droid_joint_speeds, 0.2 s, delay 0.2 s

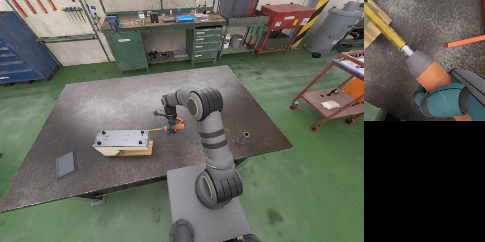R joints -6 40 13 94 -2 71 33, 368 135 917, -87 14 -47, 43 -22 -87, 0, tips 30 55 85, 17 30 60, 5 29 59. Torso joints 586. Base. Camera 12 144 1550, 58 -12 -81, -20 -98 0

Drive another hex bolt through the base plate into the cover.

[0.08, 0.03, 0.03, 0.03, 0.07, -0.09, -0.13, 1.00, 0.000, 0.000, 0.000, 0.000, 0.000, 0.000, 0.000, 0.000, 0.000, 0.000, 0.000, 0.000, 0.00]
